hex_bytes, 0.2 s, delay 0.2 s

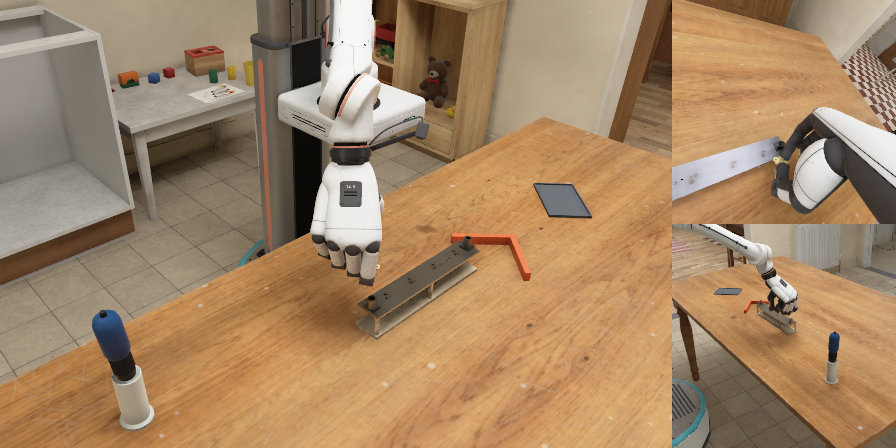R 62 622 811, 10 97 24, -8 24 -97, 0, tips 25 51 154, 26 79 157, 9 64 89, -14 61 80, -31 60 72. Base. Camera 717, 1 55 84, 100 -1 0

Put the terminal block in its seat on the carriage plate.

91C77784C7C47C2645FFF800800800800800800800800800800800800800800800800800800
